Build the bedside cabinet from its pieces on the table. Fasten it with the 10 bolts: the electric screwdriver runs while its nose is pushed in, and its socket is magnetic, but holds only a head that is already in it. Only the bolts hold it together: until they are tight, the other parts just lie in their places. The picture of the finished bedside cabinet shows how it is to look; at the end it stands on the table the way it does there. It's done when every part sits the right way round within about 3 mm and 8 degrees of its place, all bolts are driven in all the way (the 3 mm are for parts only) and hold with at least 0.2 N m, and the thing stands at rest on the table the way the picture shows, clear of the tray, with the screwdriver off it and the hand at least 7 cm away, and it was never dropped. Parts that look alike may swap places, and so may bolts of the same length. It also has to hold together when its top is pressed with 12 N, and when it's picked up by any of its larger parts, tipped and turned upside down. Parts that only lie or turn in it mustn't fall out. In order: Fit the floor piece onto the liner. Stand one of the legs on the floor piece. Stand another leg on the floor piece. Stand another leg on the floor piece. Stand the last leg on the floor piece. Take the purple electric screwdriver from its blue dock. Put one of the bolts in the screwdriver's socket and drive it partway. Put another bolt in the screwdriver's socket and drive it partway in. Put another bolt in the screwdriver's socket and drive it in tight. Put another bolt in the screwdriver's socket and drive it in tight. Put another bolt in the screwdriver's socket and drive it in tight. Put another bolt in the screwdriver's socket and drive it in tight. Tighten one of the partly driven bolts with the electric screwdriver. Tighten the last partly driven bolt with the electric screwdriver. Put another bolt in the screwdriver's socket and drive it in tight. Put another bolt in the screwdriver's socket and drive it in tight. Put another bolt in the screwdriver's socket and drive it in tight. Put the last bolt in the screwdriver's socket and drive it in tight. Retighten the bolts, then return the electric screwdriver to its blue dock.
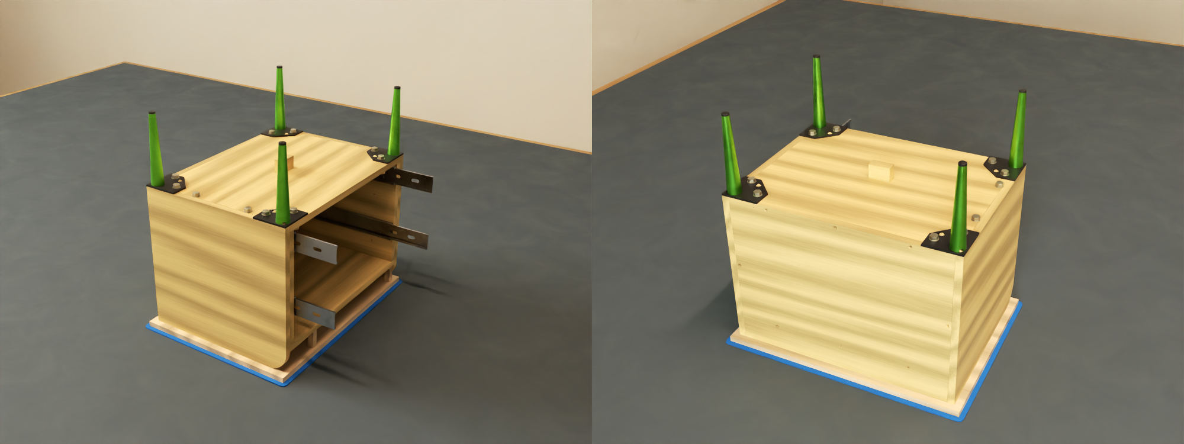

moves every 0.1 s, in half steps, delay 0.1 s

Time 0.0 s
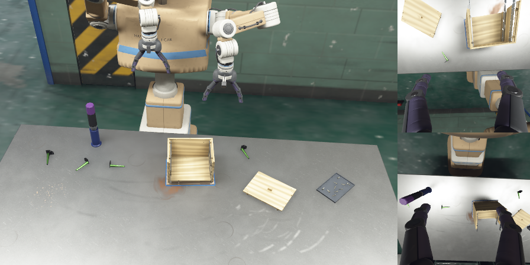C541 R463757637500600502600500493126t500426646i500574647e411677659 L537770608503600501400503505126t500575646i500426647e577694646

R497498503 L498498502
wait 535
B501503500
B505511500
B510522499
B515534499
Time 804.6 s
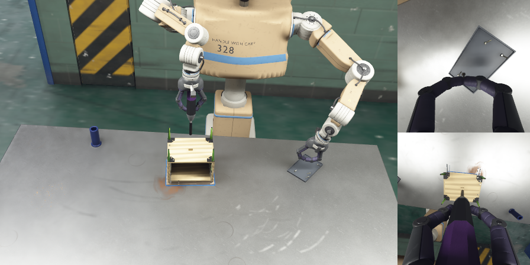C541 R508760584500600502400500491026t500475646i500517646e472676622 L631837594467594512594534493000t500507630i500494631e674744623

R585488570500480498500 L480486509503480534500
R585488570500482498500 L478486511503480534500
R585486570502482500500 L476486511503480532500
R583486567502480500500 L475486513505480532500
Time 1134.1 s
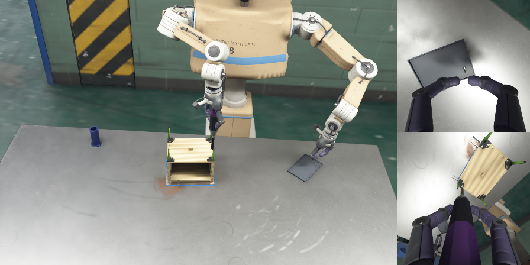C541 R530772575505600504448499585027t500474645i500518646e488689612 L647840601491599510586503551013t500515630i500486630e679745629

L498546502
L500538502498500498500
L500528504
L498516504
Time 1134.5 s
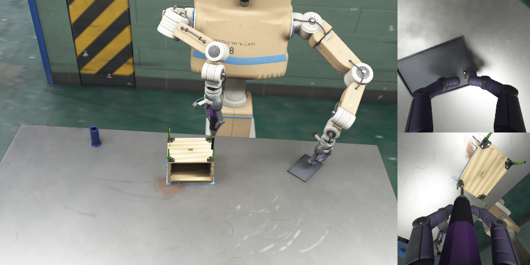C541 R530772575505600504448499585027t500474645i500518646e488689612 L647849601491599510586503551013t500515630i500486630e676750629

hold
hold
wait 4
L500498502
L500498502500502502500
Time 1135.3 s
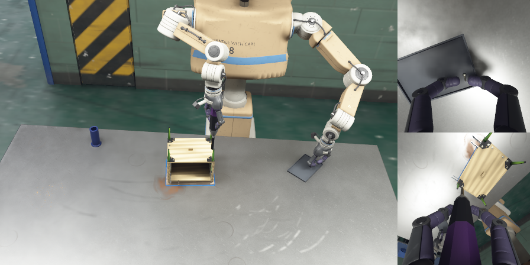C541 R530772575505600504448499585027t500474645i500518646e488689612 L647851602491599510586503551012t500515630i500486630e675751629

hold
L498498502500500500500
hold
Lt500494500i500505500
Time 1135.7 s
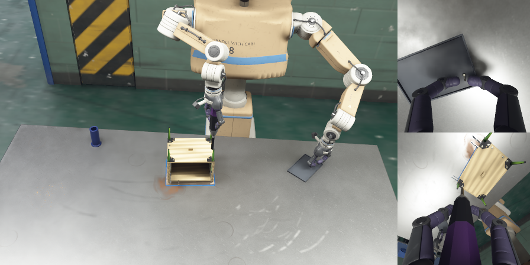C541 R530772575505600504448499585027t500474645i500518646e488689612 L647851602491599510586503551012t500515630i500486630e675751629

hold
Li500505500
L500496502t500497500i500505500
Lt500497500i500505500
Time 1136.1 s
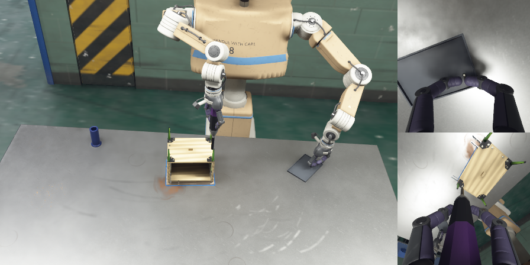C541 R530772575505600504448499585027t500474645i500518646e488689612 L647851601491599510586503551002t500509630i500490630e675751629

Lt500497500i500504500
L498498502t500500499i500502499
Lt500498498i500505497
hold
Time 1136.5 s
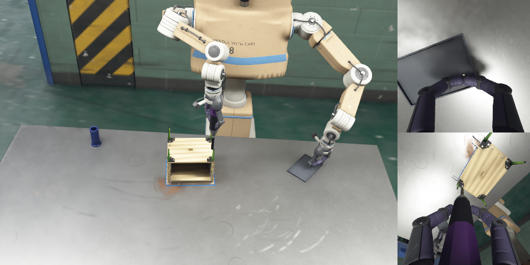C541 R530772575505600504448499585027t500474645i500518646e488689612 L647851601491599510586503551000t500507630i500494631e675751629

hold
L498498502
hold
hold
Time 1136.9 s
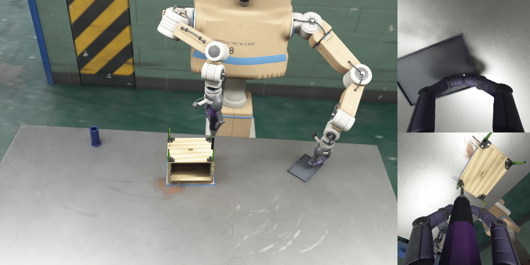C541 R530772575505600504448499585027t500474645i500518646e488689612 L647852601491599510586503551000t500508630i500494630e675751629

hold
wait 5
Le493528512
hold
hold
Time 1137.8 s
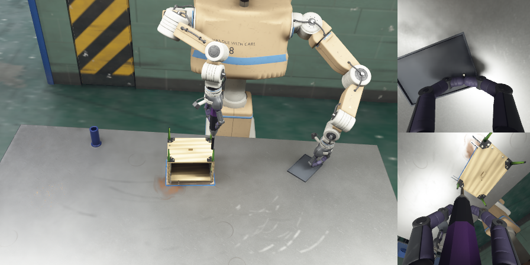C541 R530772575505600504448499585027t500474645i500518646e488689612 L647852601491599510586503551000t500508629i500494630e675753630

L498494502
L498486502
L498474502
L498462502
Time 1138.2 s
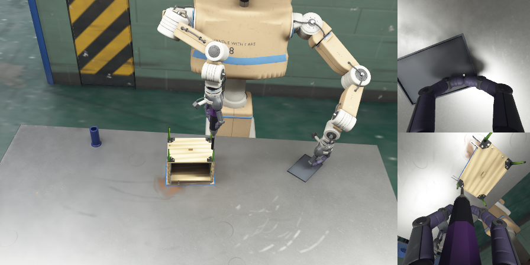C541 R530772575505600504448499585027t500474645i500518646e488689613 L647850601491599510586503551000t500508630i500494630e675754631

L498456502
L498458502e508476492
L498468502
hold
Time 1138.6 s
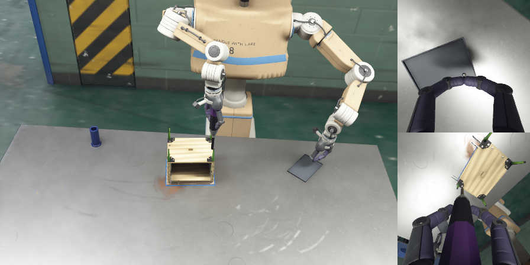C541 R530772575505600504448499585027t500474645i500518646e488689613 L647843601491599510586503551000t500508630i500494630e678750631

hold
L500496502
hold
hold
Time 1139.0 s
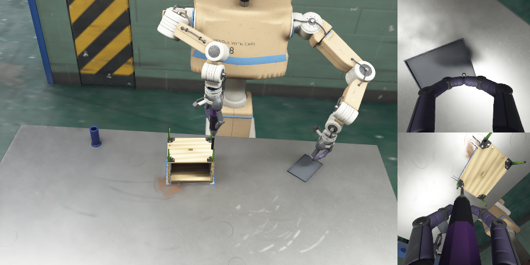C541 R530772575505600504448499585027t500474645i500518646e488689612 L647842601491599510586503551000t500508630i500494630e678749631

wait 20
R498490504 L496494502500500502500
R498474506500494500500 L488482505500496510500
R503456514500486500500 L482470507501492522500
R511440534500478500500e511454524 L476472507501488532500
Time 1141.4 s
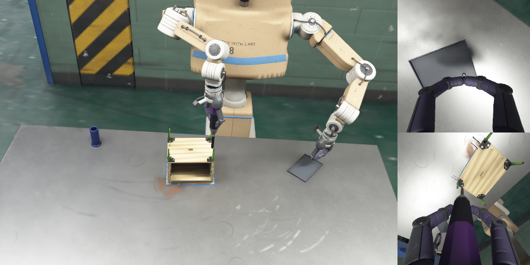C541 R530769575505600504446499584027t500474645i500518646e488688613 L646840601486599510585507552000t500508630i500494630e679749631

R524440555500474498500 L472480507502486538500
R533454573500474498500e501458526 L470482509502484540500
R538472584502474500500 L468482509502484542500
R538482588502474500500 L468484509502484540500
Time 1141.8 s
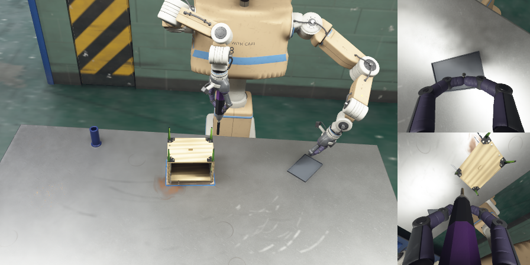C541 R535760587504600505432500573027t500474645i500518646e488679618 L640836603460591509575527561000t500508630i500494630e684747637

R538482588502476500500 L468484509502484540500
R536482587502476498500 L466484511502484540500
R533484579502478498500 L462484512504482540500
R527486561502484498500 L458482512506482540500
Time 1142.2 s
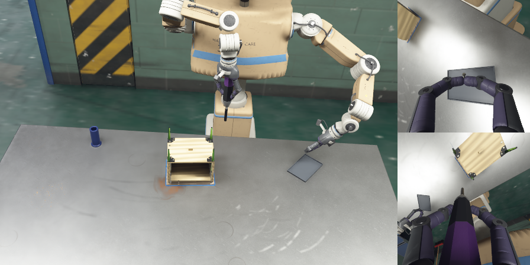C541 R543757604503600506420499560027t500474645i500518646e488675621 L632832604436577504558544569000t500508630i500494630e686749643

R518488543502488500500 L452480512506482540500e499514516
R507492524 L444476512510482540500
L435470515514480537500
L419464517518478537500
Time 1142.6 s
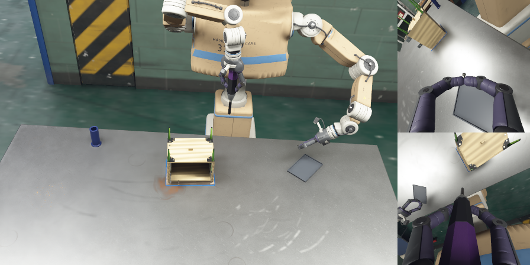C541 R547756612503600507416499554027t500474645i500518646e490673622 L622828605418557499535552578000t500508630i500494630e687752647

L409460522520478535500
L405460524521478533500
L405462520523480529500
L407462520523480525500
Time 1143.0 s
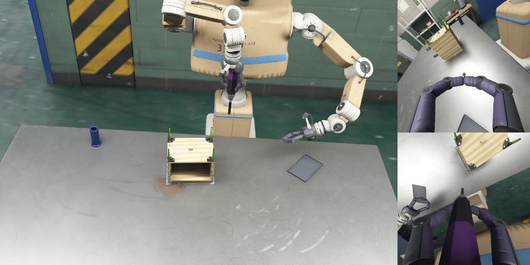C541 R547756612503600507416499554027t500474645i500518646e490673622 L604819609407537492510545589000t500508630i500494630e685758654

R498496502 L409462520525480521500
L411460522525480521500
L407460520525480521500
L407460520523478523500
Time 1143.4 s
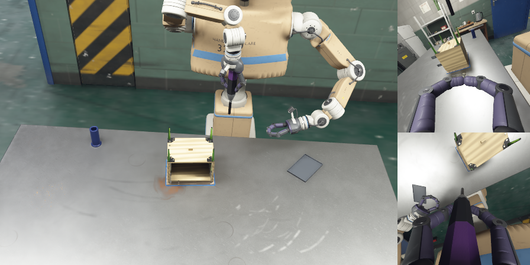C541 R547756612503600507416499554027t500474645i500518646e490673622 L585811612404524484492529595000t500508630i500494630e681766661

L411462518521476525500t500497498
L411462518519472529500
L409460516517472529500e440550551
L410462512515474525500
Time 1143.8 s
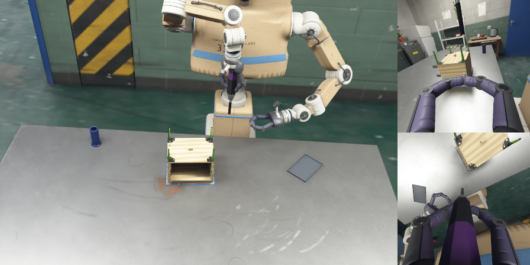C541 R547756612503600507416499554027t500474645i500518646e490673622 L567803614405510471472511595000t500508629i500494630e672776670

L416468504513480519500
L420472491507488512500
L427474483
L445470482500498502500
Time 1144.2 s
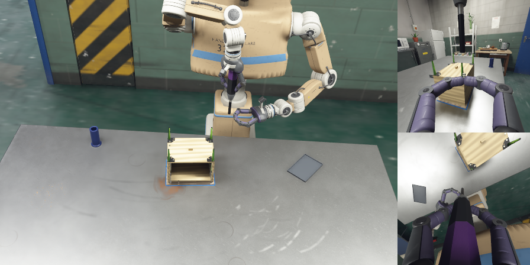C541 R547756612503600507416499554027t500474645i500518646e491673622 L550797613408501460460500592000t500507629i500494630e658785676

L468470489
L484478497
hold
L500496502
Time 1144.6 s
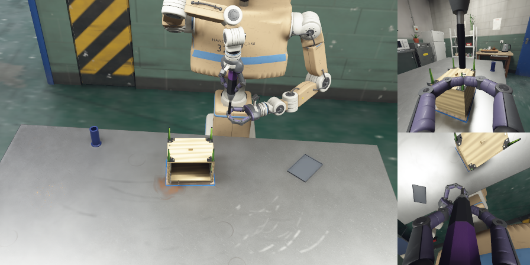C541 R547756612503600507416499554027t500474645i500518646e491673622 L544792610409500459459499591000t500507629i500494630e652787673

hold
hold
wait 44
L500494500500504498500
L502488500500508498500
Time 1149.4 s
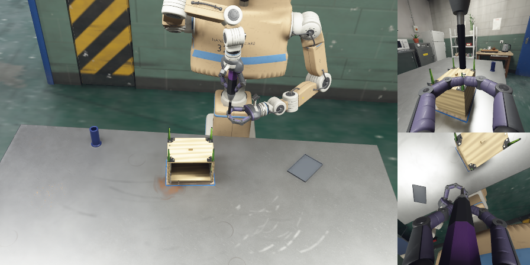C541 R547756612503600507416499554027t500474645i500518646e491673622 L544792610409500459459499591000t500507629i500494630e652787673

L502486500500508500500
L500488502
L498490502
hold
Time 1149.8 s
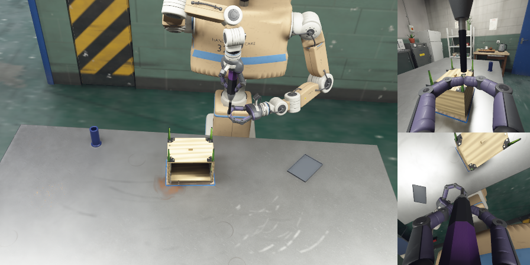C541 R547756612503600507416499554027t500474645i500518646e491673622 L545790610407501463463499593000t500507629i500494630e654787670

L498496502500498500500
hold
L498496502498498500500
L500496502498498500500
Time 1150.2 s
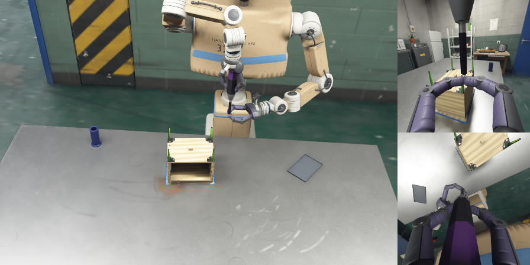C541 R547756612503600507416499554027t500474645i500518646e491673622 L545790610407501463463499593000t500507629i500494630e653787671

L500496502500496500500
L500496502
hold
L498496504500498500500
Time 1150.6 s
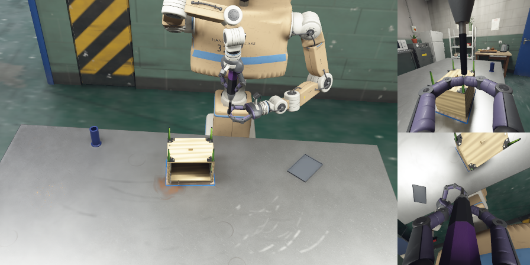C541 R547756612503600507416499554027t500474645i500518646e491673622 L545789610408501461461499592000t500507629i500494630e653787672

L498496502
L498494502500498500500
L498494502498498500500
hold
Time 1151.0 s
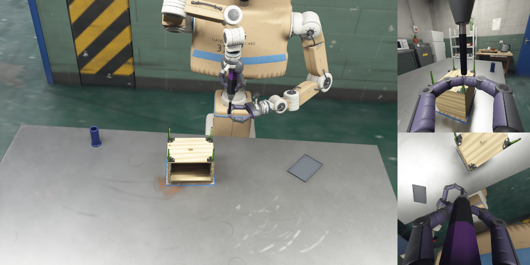C541 R547756612503600507416499554027t500474645i500518646e490673622 L545789610408501460460499592000t500507629i500494630e653787672

L498498502500498500500
L498500502500496500500
L498498502
L498496504500498498500
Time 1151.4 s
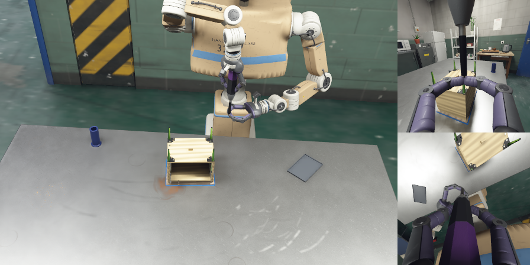C541 R547756612503600507416499554027t500474645i500518646e491673622 L545789610409500458458500591000t500507629i500494630e652787674

L500496504500498500500
L500496502500498500500
L498496502500498500500
L498496502500498500500
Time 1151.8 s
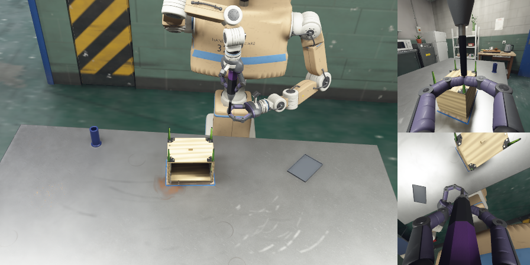C541 R547756612503600507416499554027t500474645i500518646e491673622 L545789610410501457457499590000t500507629i500494630e652787675

L498496502500498500500
L498496502500496500500
hold
hold
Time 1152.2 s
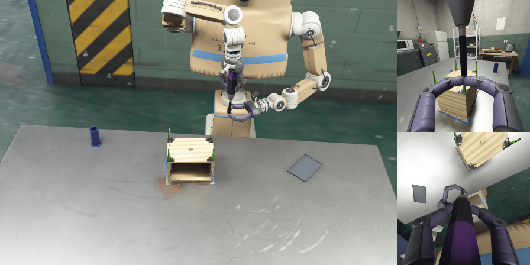C541 R547756612503600507416499554027t500474645i500518646e491673622 L545788610411501455455499589000t500507629i500494630e652787676

L500502502500502500500
L500506502500506500500
L500514502500508498500
L498522502500506498500
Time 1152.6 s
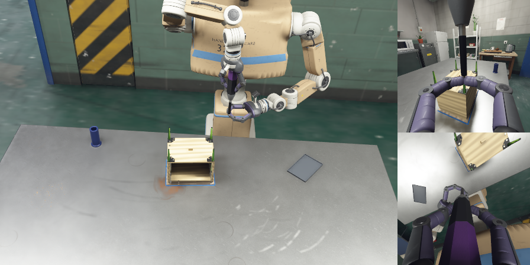C541 R546756612503600507416499554027t500474645i500518646e491673622 L545789610410500456456499590000t500507629i500494630e652787675

L498518502
Lt500498499i500504498
hold
hold
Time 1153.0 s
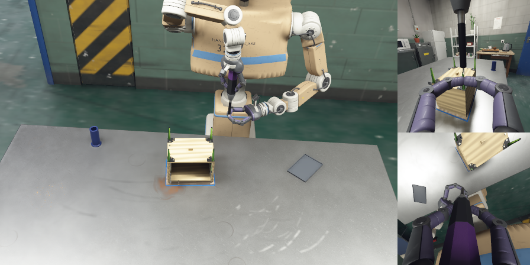C541 R547756612503600507416499554027t500474645i500518646e491673622 L545793610409501459459500591000t500507629i500495630e652787674

Le471510525
hold
hold
hold
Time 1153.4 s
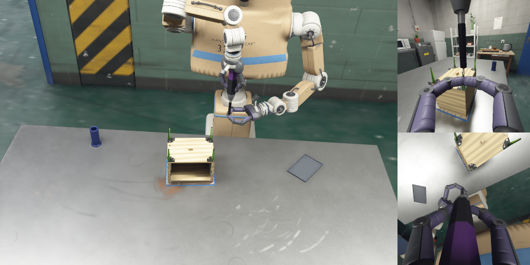C541 R547756612503600507416499554027t500474645i500518646e491673622 L545793610409501458458499591000t500507629i500495630e649788677

hold
hold
hold
hold
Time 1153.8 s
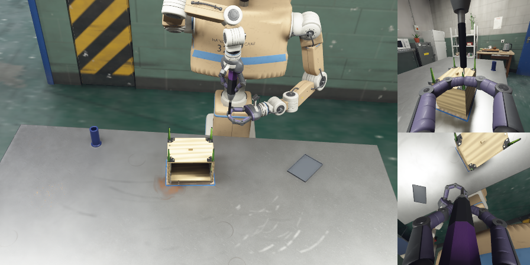C541 R547756612503600507416499554027t500474645i500518646e491673622 L545793610409501459459500591000t500507629i500495630e649788677

hold
hold
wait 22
R498494502 L502498504
R494490494 L518502511t500499499i500502498
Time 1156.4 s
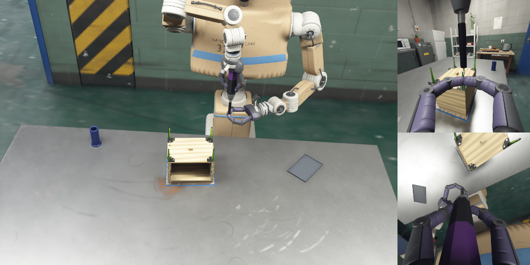C541 R547756612503600507416499554027t500474645i500518646e491673622 L545793610409501459459500591000t500507629i500495630e649788677

R487484481 L539502520t500502500i500497500
R474488457 L555488526t500504501i500494501
R463496437 L561466525500496502500t500504501i500494501
R452502418 L560440509500492502500
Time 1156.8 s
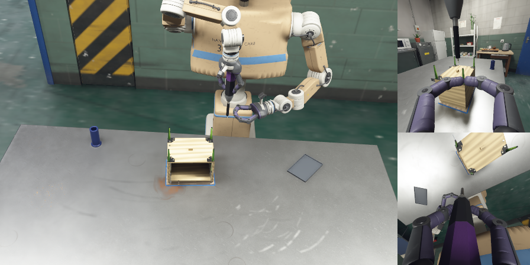C541 R543754605503600507416499554027t500474645i500518646e490673622 L554791614409501458458500591001t500510630i500492630e655786681

R452502414 L553422486498490500500
R452502412 L563430463498488500500
R454506412 L578452449500486502500
R458516418 L590466444500486502500
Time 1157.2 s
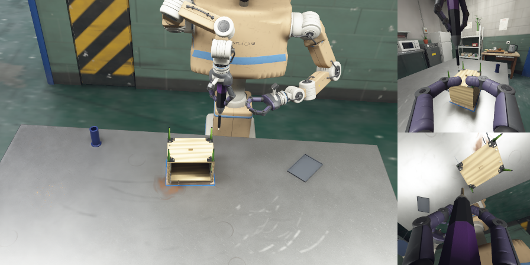C541 R534756587503600508416498554026t500474645i500518646e490675621 L567779609413501452452499587005t500511630i500489631e665780684

R463528428 L592468444498488500500
R470540447 L590466448498488500500
R474550463 L588464450498486500500
R483552481 L586464450500486500500
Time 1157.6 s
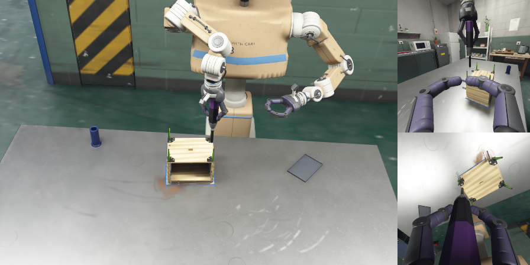C541 R527763573503600508416498554026t500474645i500518646e495681617 L586772597417501444444500583005t500511630i500489631e676772681

R490552492 L588466448500488502500
R494546500 L590468444500488502500
R496540504 L590470442498486500500
R496522506498500498500 L584470446498486500500
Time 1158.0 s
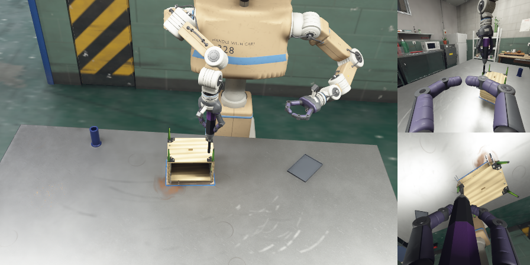C541 R525774571503600507416498554026t500474645i500518646e494688613 L605766586422501437437499578005t500511630i500489631e685764680

L580468451500486500500
L568472459500490500500
L551478470500492500500
L527488483
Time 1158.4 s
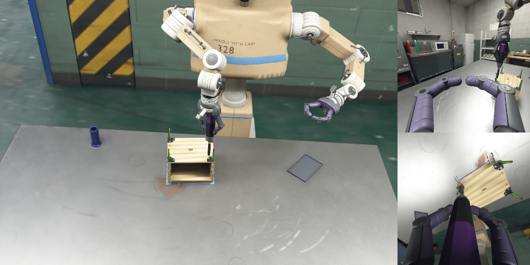C541 R525777571504600507416500554026t500474645i500518646e492690612 L621761575427501432432499573005t500511630i500489631e689758678

hold
L498496502
hold
hold
